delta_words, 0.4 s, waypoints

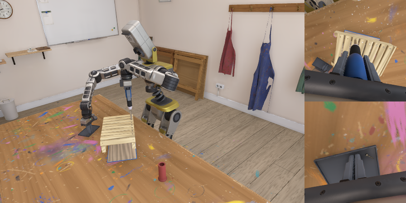R -507 853 1378, 0 100 0, -36 0 -93, 2. L -175 535 1237, -1 100 0, 13 0 -99, 36. Base. Camera 868, -3 42 91, 100 6 0

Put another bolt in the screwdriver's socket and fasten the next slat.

R right 1 up 9 away 1 tipaway 0 open 3 L near 1 tipaway 0 close 10 B500500500
